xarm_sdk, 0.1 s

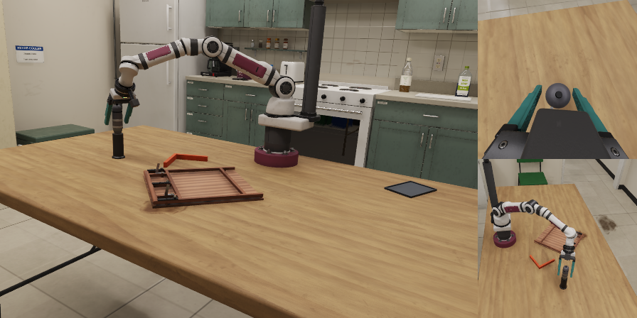R 360 -486 139, -19 -51 -84, -94 34 0, 63. Camera 1334 661 406, -82 -51 -26, -54 84 5
arm.set_servo_cartesian([359.9, -486.4, 139.4, 179.7, -33.0, -109.4])
arm.set_gripper_position(671)

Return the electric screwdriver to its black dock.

arm.set_servo_cartesian([359.9, -486.4, 177.4, 179.6, -33.0, -109.4])
arm.set_gripper_position(703)
